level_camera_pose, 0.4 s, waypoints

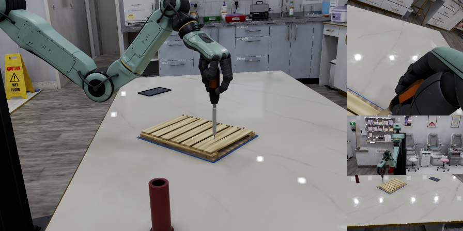R 107 245 980, 1 100 1, 72 0 -69, 18, tips 21 38 148, 32 73 150, 9 77 149, -13 51 67. Base. Camera 445, -2 32 95, 100 5 0
R527561495501600501572500431018t500500500i500500500m500500500r500500500 B500500500

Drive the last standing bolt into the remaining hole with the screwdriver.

R517561483500600501572500431004t504538483i496481493m499481491
